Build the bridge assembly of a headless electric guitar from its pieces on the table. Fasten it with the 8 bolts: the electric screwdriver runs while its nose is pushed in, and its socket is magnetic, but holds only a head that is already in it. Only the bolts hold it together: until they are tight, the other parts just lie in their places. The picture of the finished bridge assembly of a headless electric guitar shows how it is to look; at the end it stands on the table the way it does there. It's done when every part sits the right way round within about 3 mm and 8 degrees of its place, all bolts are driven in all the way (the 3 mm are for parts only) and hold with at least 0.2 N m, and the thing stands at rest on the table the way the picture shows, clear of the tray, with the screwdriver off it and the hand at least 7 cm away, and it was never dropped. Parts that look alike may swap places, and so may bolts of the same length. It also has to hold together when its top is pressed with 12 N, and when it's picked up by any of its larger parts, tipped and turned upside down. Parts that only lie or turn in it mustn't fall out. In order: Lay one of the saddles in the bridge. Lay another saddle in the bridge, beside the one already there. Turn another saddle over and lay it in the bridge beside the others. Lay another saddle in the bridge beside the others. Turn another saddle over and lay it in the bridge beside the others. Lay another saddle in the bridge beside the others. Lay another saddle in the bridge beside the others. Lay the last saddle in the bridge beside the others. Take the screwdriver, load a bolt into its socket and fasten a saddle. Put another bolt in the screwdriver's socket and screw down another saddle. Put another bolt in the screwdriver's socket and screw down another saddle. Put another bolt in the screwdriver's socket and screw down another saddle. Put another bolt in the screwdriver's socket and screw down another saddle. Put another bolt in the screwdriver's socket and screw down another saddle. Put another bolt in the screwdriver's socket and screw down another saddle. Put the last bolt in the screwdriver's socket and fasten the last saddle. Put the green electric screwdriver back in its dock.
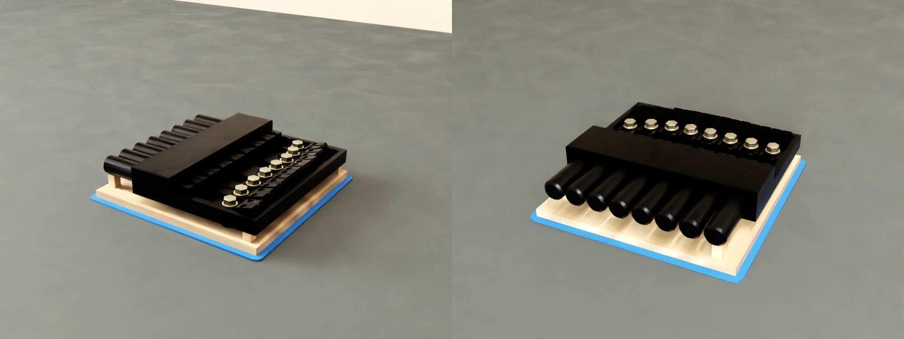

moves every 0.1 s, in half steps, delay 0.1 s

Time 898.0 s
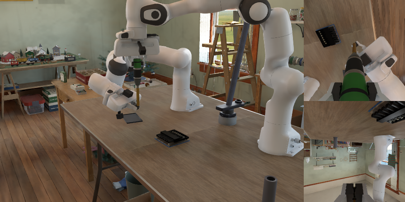C517 R481615580580539453550501586003e463573719 L481565580499600500404499472035e601507565

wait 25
R500500500500500500514
R500500500500500500509
hold
hold
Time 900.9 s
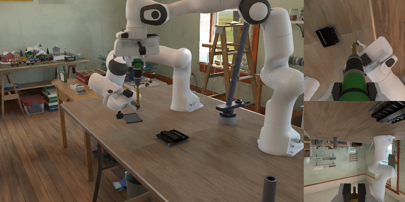C517 R481615580580539453550501586016e463573719 L481565580499600500404499472035e601507565

hold
hold
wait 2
R498502500
R494502504
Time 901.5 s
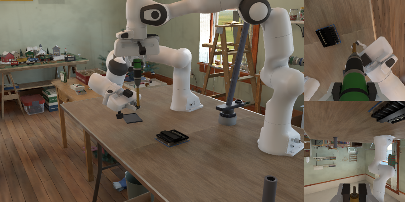C517 R481615580580539453550501586012e463573719 L481565580499600500404499472035e601507565

R488502508
R475498521504500502500 L502496502
R464494537510502504500 L506494502
R458486552518506511500 L514498509
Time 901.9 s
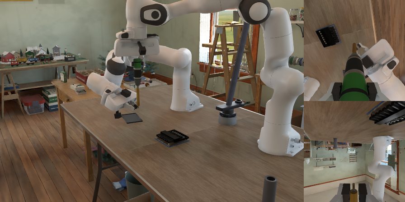C517 R477616583579540454550499586012e464572720 L482565580499600500404499472035e601507565

R459480564525508515500 L525510517
R457474576533510519500 L539530530
R452470586539514522500 L548546538
R452464590539516524500 L556558544
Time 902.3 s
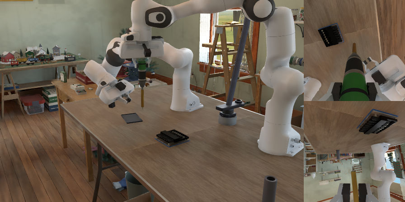C517 R468611597571557458557489581012e467558729 L488569584499600500404499472035e606505566

R452462592539518524500 L560562544
R450462590537518526500 L562564547
R448464590537520528500e565414529 L564564547
R448462588535522527500 L568564553
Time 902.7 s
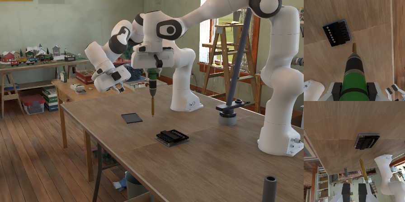C517 R457603616553579468571479567012e478536738 L500583594499600500404499472035e614501568

R448460586533522527500 L572562555
R448460588531522529500 L566562549
R450464592531524529500 L556562540
R448464594529526531500 L543556532
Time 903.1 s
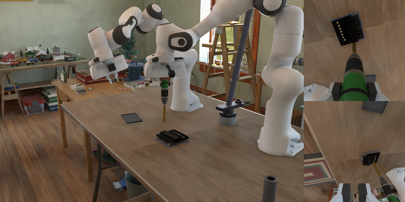C517 R447595635531593481585482549012e493520742 L514597605498600499404498472035e620500571

R450464592527526531500 L531544523
R457466584523524529500 L519530515
R467470571519520525500 L510520506
R476476551513514519500
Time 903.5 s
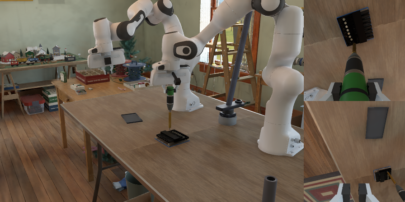C517 R437588654508600495595494529012e510510743 L520605609499600500404499472035e620500572

R483484533510508512500 L500502500
R489490518506504506500
hold
hold
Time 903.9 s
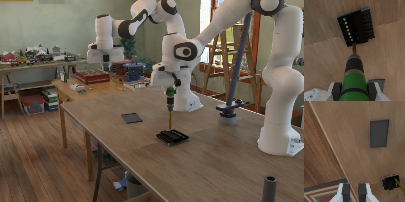C517 R434585660500600500597500523012e516508745 L521606609499600500404499472035e620500572

hold
R500500500
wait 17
L502498498
L504500498
L504504498500500502500
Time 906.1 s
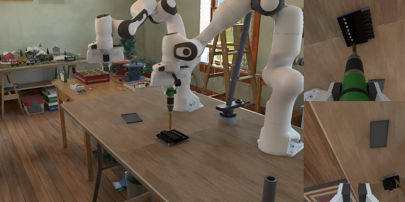C517 R434585660500600500597500524012e516508745 L521606609499600500404499472035e620500572

L502506500
L500506500
L500504500
hold
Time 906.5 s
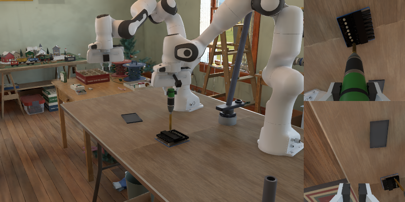C517 R434585660500600500597500524012e516508745 L521607609498600500404498472035e620500572

hold
L500504500
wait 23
L502502498
L502498498
L502496500
L500496500
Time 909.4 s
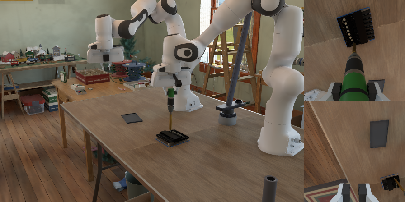C517 R434585660500600500597500524012e516508745 L521607609498600500404498472035e620500572

hold
L500500500
L500502500
L500504500
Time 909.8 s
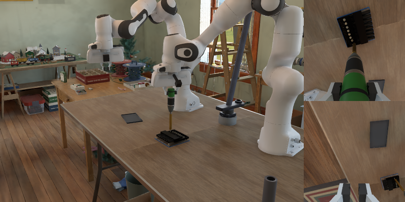C517 R434585660500600500597500524012e516508745 L521607609498600500404498472035e620500572

L500504500
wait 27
L502500500
L502498500
L500496500
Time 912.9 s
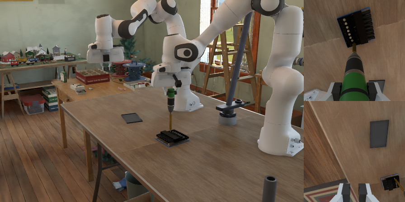C517 R434585660500600500597500524012e516508745 L521607609498600499404498472035e620500572

hold
L500498500
L500502500
L500502500
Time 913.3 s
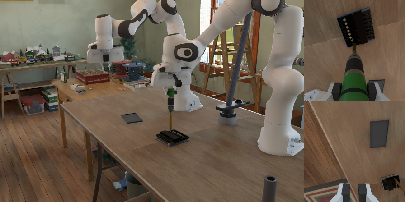C517 R434585660500600500597500524012e516508745 L521607609498600500404498472035e620500572

L500502500
L500504500
hold
L500498500
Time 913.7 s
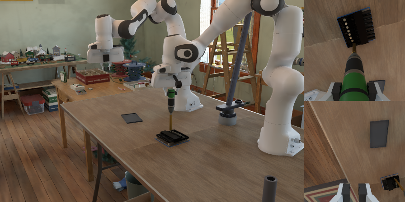C517 R434585660500600500597500524012e516508745 L521608609498600500404498472035e620500572

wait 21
L500500500
L500502500
L500502500
L500502500
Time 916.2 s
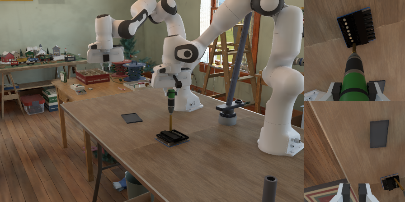C517 R434585660500600500597500524012e516508745 L521609609498600500404498472035e619500572

L500502500
L500502500
L500502500
hold
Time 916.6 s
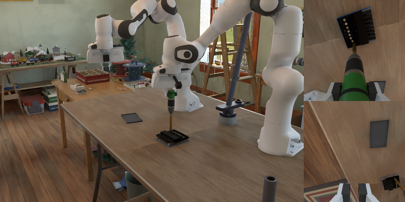C517 R434585660500600500597500524012e516508745 L521609609499600499404498472035e619500572

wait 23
L500502500
L500504500
L500506500
L500510500
L502512500
hold
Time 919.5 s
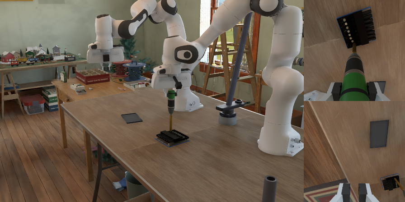C517 R434585660500600500597500524012e516508745 L521610609498600499404498472035e619500572

L500508500
L500510500
hold
hold
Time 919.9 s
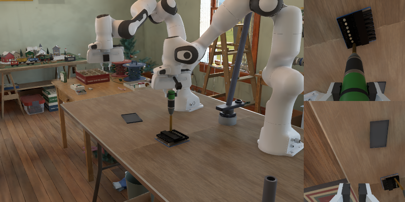C517 R434585660500600500597500524012e516508745 L521610609498600499404498472035e618500572

hold
hold
L500510500
hold
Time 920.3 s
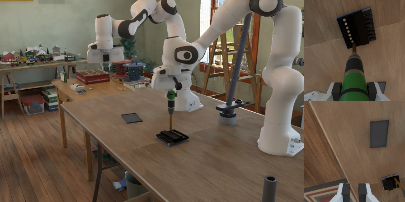C517 R434585660500600500597500524012e516508745 L521610609498600499404498472035e618500572

hold
hold
hold
L500510500
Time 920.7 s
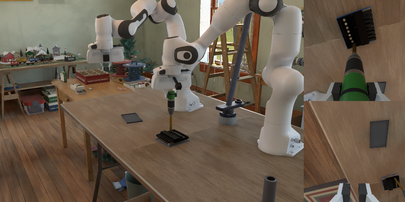C517 R434585660500600500597500524012e516508745 L521611609499600499404498472035e618500572

hold
L500510498
hold
L502512500
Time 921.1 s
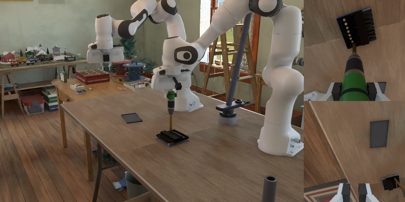C517 R434585660500600500597500524012e515508745 L521611609499600499404499472035e618501572

hold
hold
hold
hold
